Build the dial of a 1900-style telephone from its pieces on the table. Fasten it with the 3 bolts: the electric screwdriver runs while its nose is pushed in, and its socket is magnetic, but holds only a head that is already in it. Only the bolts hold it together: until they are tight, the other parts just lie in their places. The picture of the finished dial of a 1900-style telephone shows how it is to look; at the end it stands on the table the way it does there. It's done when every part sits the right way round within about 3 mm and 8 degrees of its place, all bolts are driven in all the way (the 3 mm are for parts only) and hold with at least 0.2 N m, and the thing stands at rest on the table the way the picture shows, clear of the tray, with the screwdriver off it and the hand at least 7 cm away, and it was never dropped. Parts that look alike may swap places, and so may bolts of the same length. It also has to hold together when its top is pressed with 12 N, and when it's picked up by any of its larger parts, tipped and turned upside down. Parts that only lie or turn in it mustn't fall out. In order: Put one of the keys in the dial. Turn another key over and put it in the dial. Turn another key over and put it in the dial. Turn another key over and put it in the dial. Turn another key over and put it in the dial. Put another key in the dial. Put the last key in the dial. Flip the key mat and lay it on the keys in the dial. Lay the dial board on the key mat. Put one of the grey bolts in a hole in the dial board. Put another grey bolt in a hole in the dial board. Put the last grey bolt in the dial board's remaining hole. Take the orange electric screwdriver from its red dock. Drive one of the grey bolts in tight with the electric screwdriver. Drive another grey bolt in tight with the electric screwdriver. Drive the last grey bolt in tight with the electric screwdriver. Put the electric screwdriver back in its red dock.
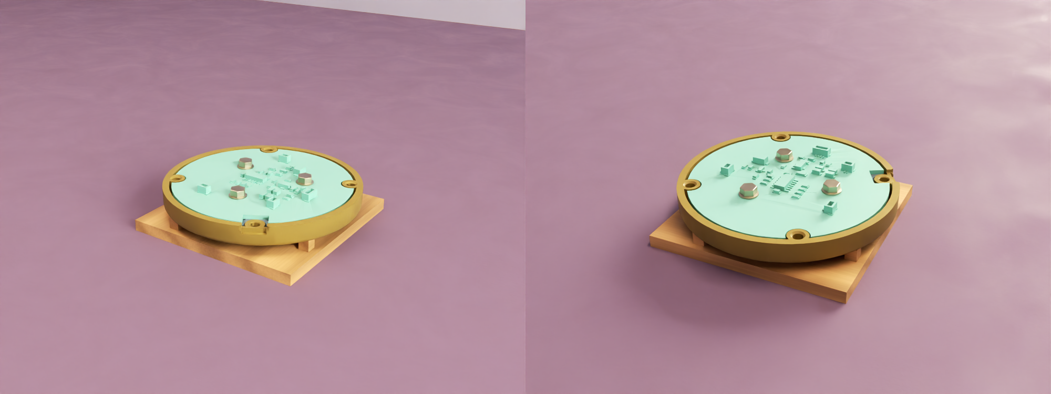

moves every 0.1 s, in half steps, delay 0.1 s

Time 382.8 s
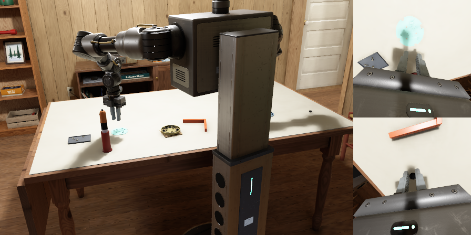C523 R557674649485599494498506600017e620589681 L417667637500600500590500457021e406561589

R389498489497462508500
R387498489499462510500e400504506
R387498489499462510500
R389498489499462510500
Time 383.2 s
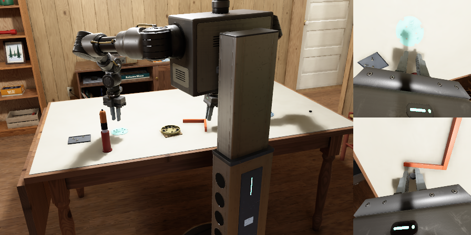C523 R535674647483598488472507596017e600591683 L417667637500600500590500457021e406561589

R389498489499462510500
R391500489499462512500
R395502491499466512500
R405504490501468512500
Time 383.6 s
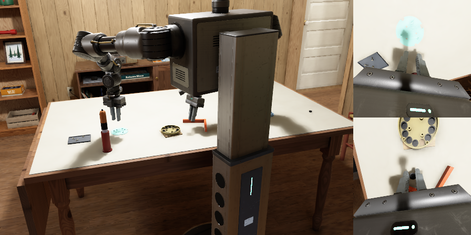C523 R513674645480596482447505585017e581591682 L417667637500600500590500457021e406561589

R419508493501474510500
R439518493501480508500
R459524495500488506500
R482526498500494504500
